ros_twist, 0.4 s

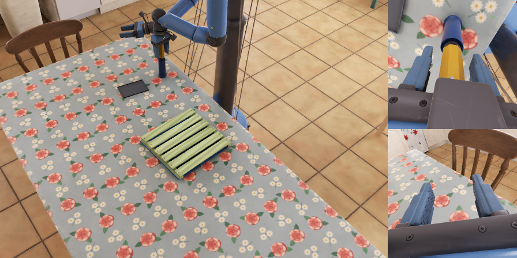R 448 -209 167, 95 -25 -17, -25 -97 0, 58. L 275 20 153, -2 3 -100, -88 -47 0, 58. Base. Camera 612 1696 1414, -20 -64 -74, -96 28 2

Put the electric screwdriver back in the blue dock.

right_twist: {linear: {x: 0.000, y: 0.000, z: 0.000}, angular: {x: 0.00, y: 0.00, z: 0.00}}
right_gripper: {position: 0.058}
left_twist: {linear: {x: -0.003, y: 0.005, z: 0.062}, angular: {x: 0.00, y: 0.00, z: 0.00}}
left_gripper: {position: 0.058}
cmd_vel: {linear: {x: 0.000, y: 0.000}, angular: {z: 0.000}}
